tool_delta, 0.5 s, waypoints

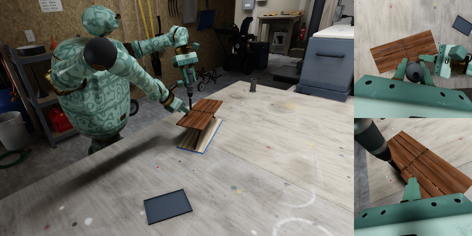R 17 452 883, 61 69 38, 53 0 -85, 0. L 43 321 936, 21 91 -34, -85 0 -53, 31. Base. Camera 601, -3 48 87, 100 6 0

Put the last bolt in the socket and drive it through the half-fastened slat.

R500500500500500500501 L499500505500500500469
